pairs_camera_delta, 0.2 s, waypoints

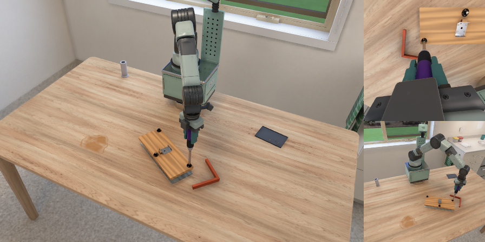R 37 71 1327, -1 75 66, -69 -48 54, 30. Camera 1160, 1 -75 -66

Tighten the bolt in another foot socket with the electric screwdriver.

position x=+0 y=+2 z=+2 grip=-30
